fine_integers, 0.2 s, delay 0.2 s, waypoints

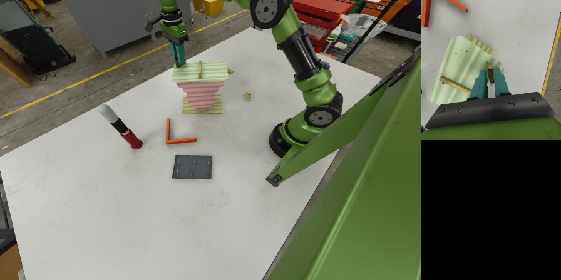R 531 130 967, 0 0 -100, 100 4 0, 19. Camera 28 452 1291, 36 -36 -86, -71 -71 0
53075,12965,96660,-21803,-22600,8,1890

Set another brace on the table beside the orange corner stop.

53044,13063,96741,-21762,-22667,99,1833
